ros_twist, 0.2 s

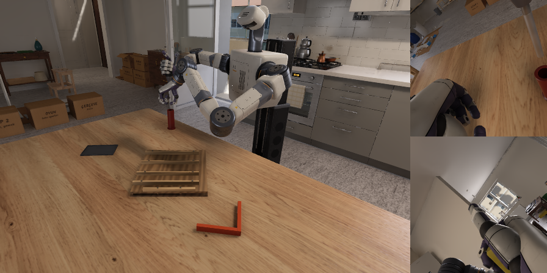R 430 -155 374, -14 97 19, 95 8 29, 0, tips 66 94 80, 21 36 78, 5 36 78, -11 36 77, -29 45 75. L 492 -63 188, 0 0 -100, -77 64 0, 3, tips 17 -34 106, 18 -60 108, 6 -43 75, -10 -40 66, -21 -39 59. Base. Camera 806 1053 564, -38 -82 -43, -91 41 1

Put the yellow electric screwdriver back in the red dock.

right_twist: {linear: {x: 0.012, y: -0.002, z: -0.068}, angular: {x: 0.00, y: 0.00, z: 0.00}}
right_gripper: {position: 0.000}
right_thumb: {thumb_x: 0.000, thumb_y: 0.000, thumb_z: 0.000}
right_index: {index_x: 0.000, index_y: 0.000, index_z: 0.000}
right_middle: {middle_x: 0.000, middle_y: 0.000, middle_z: 0.000}
right_ring: {ring_x: 0.000, ring_y: 0.000, ring_z: 0.000}
right_little: {little_x: 0.000, little_y: 0.000, little_z: 0.000}
left_twist: {linear: {x: 0.000, y: 0.000, z: 0.000}, angular: {x: 0.00, y: 0.00, z: 0.00}}
left_gripper: {position: 0.003}
left_thumb: {thumb_x: 0.000, thumb_y: 0.000, thumb_z: 0.000}
left_index: {index_x: 0.000, index_y: 0.000, index_z: 0.000}
left_middle: {middle_x: 0.000, middle_y: 0.000, middle_z: 0.000}
left_ring: {ring_x: 0.000, ring_y: 0.000, ring_z: 0.000}
left_little: {little_x: 0.000, little_y: 0.000, little_z: 0.000}
cmd_vel: {linear: {x: 0.000, y: 0.000}, angular: {z: 0.00}}
